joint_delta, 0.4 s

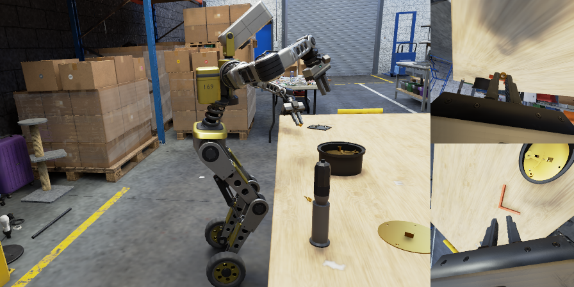R joints 122 76 -99 126 -91 87 -70, 408 -299 275, 43 0 -90, -79 -50 -37, 19. L joints 66 47 -90 114 -98 33 -20, 399 17 68, 14 -74 -66, 98 19 0, 14. Torso joints 356. Base. Camera -110 -1609 467, 4 96 -28, 100 -5 -6

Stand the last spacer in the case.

L476554568633196687968496 B500500500
